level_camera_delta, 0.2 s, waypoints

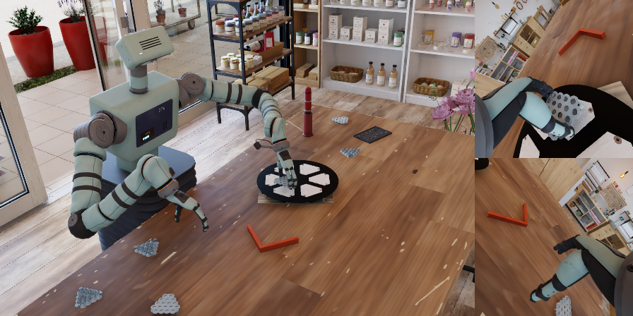R -196 856 1176, 1 100 0, 90 0 -44, 81, tips 12 -10 103, 18 88 105, 3 90 105. L 114 939 1512, 1 100 -1, -40 1 92, 67, tips 13 2 104, 18 -79 105, 3 -78 106. Base. Camera 1007, -3 48 88, 100 7 0

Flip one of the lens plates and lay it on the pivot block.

R500500500t500500500i500501499m500500500 L500504499500500500485t501496501i500503501m500502499
